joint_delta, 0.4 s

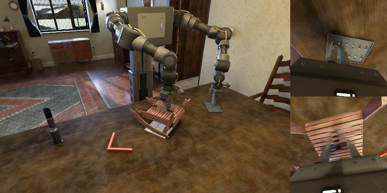R joints 82 7 -112 65 -65 2 -64, 585 -116 149, 0 0 -100, 55 -84 0, 51. L joints 72 35 -122 76 -46 -5 14, 499 350 28, 0 0 -100, 87 -50 0, 10. Torso joints 870. Base. Camera 1287 -552 657, -81 34 -47, 40 92 -2

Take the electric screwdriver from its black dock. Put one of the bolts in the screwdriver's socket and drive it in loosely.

R536619507630489483476522 L500500500499500501500501 B500500500
